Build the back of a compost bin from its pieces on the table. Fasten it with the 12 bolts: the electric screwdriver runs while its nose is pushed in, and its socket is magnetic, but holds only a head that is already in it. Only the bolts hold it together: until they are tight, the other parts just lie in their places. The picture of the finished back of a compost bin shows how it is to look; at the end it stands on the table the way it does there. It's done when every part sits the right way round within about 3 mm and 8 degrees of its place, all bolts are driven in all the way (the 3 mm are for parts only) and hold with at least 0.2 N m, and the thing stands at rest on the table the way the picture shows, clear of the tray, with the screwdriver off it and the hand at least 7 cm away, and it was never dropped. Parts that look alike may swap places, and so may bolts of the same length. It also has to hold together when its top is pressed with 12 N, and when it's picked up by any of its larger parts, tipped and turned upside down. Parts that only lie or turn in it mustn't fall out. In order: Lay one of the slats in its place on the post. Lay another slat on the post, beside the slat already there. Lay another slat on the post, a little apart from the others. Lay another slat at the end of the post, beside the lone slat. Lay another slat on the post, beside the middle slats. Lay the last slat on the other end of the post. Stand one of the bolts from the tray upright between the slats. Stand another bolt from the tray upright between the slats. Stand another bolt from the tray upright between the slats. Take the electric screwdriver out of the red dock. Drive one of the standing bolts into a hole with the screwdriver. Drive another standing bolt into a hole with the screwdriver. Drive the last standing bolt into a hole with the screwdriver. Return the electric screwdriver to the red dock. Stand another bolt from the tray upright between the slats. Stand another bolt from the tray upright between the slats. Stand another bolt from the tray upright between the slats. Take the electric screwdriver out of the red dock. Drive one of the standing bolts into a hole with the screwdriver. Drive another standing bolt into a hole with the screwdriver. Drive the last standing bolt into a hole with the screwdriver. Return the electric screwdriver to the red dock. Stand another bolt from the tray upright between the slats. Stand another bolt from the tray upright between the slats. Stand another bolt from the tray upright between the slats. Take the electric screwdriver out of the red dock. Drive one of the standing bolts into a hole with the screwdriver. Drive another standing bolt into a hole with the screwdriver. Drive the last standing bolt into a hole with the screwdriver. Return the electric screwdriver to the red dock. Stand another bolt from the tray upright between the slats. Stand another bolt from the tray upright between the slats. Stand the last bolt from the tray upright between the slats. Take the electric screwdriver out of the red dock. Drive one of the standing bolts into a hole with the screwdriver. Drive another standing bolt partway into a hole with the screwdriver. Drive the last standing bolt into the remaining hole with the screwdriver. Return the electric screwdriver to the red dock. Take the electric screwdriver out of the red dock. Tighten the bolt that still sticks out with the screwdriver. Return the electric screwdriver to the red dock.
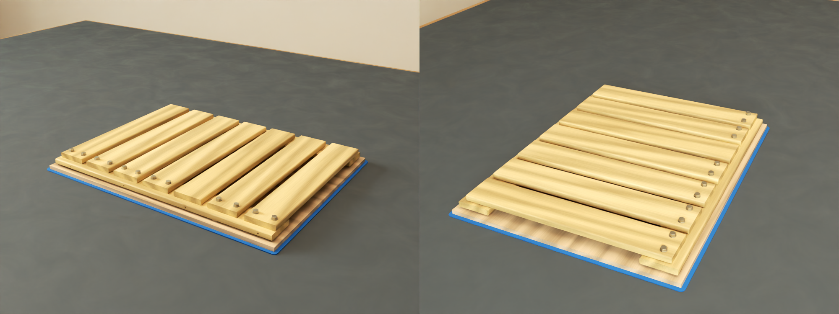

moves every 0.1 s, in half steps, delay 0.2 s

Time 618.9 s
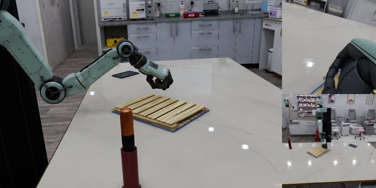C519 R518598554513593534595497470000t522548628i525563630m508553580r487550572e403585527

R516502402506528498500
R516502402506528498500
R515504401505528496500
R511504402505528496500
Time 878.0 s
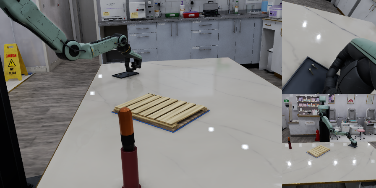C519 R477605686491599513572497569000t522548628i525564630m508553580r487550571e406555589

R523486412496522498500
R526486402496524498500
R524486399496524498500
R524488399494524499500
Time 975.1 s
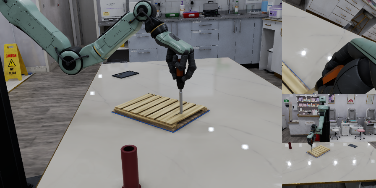C519 R531568502500600501587500451020t521535648i529574650m508574649r487552568e429554526

R500500500t505538484
hold
R499500498
hold
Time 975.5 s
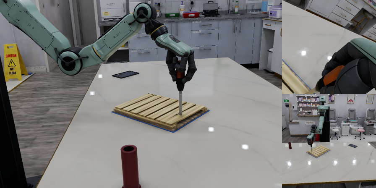C519 R531569502500600501587500451019t517536648i530573650m508576650r487552568e429554526

Rt507538484
hold
hold
hold
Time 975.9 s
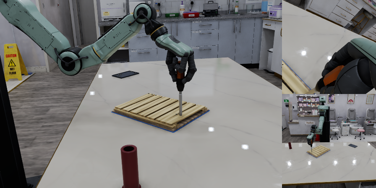C519 R531570502500600501587500451019t517536648i530573650m508576650r487552568e428555526

hold
Rt507538484
hold
hold
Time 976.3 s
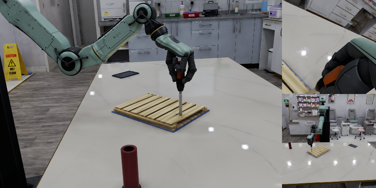C519 R531570502500600501587500451019t518536648i530573650m508575650r487552568e428555526

hold
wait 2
R500500500
hold
R498500501t507538484
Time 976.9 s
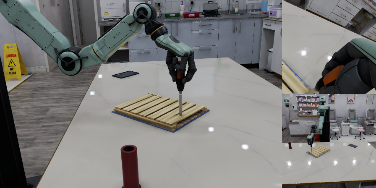C519 R531570502501600501587500451020t518536648i530573650m508575650r487552568e428555526

hold
hold
hold
hold
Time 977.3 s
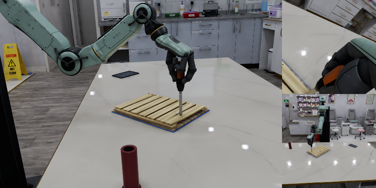C519 R531570502501600501587500451020t519536648i530573650m508575650r487552568e428555526

hold
hold
hold
hold
hold
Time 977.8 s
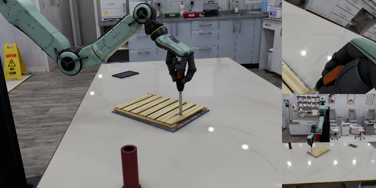C519 R531570502501600501587500451020t519536648i530573650m508575650r487552568e428555526

hold
hold
hold
hold
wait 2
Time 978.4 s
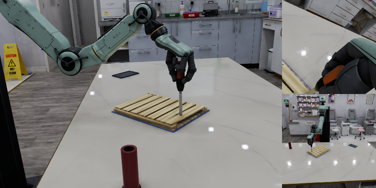C519 R531570502501600501587500451020t519536648i530573650m508575650r487552568e428555526

hold
hold
hold
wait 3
R500500503
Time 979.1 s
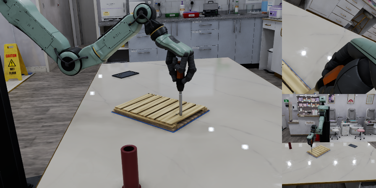C519 R531570502501600501587500451020t519536648i530573650m508575650r487552568e428555526

R499500508
R496500511
R493498510t505538484
R493498510
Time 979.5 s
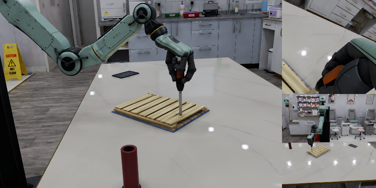C519 R531570503501600501587500451020t520536648i530574650m508575649r487552568e428555526

R492498509
R488498504
R488498497
R490496493
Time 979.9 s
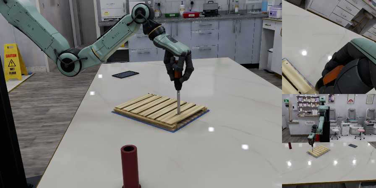C519 R529570505501600501587500451020t520536648i530573650m508575649r487552568e427556527

R495490494
R498484494
R500476493
R499472488
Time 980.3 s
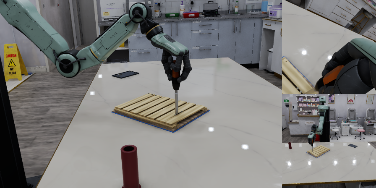C519 R527568504501600501587500451020t520536648i530574650m508575649r487552568e426557527

R497470482
R495476484
hold
R499496498
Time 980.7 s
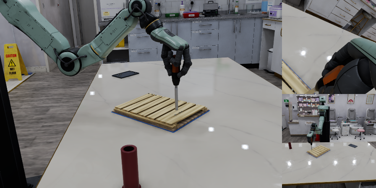C519 R527563500501600501587500451020t520536648i530574650m508575649r487552568e428555525

hold
hold
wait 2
Rt504538484
hold
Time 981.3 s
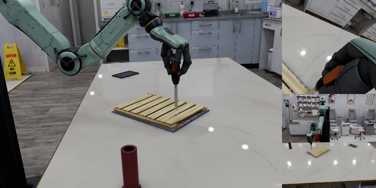C519 R526562500500600501587500451020t520536648i530574650m508575649r487552568e428554525

hold
Ri498477491
Rt506538484
hold
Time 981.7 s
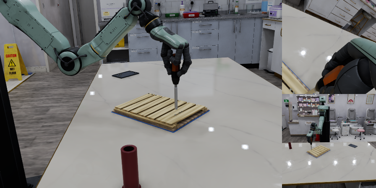C519 R527562500500600501587500451019t518536648i531573650m508575650r487552568e428554525

Ri494480491
Rt508538484m498481491
hold
Ri496478491
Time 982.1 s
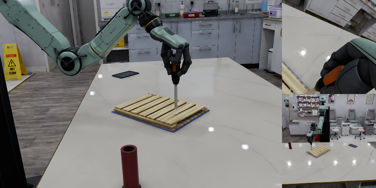C519 R527562500500600501587500451019t517536648i531572650m508576650r487552568e428554525

hold
hold
hold
hold
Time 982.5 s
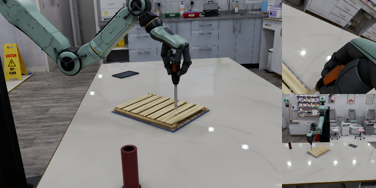C519 R527562500500600501587500451019t518536648i531573650m507575649r487552568e428554525

Rt508538484
hold
hold
Ri496477490m500482492
hold
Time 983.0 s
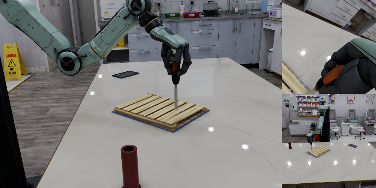C519 R527562500500600501587500451019t519536648i531573650m507575649r487552568e428554525

hold
hold
hold
R498500501
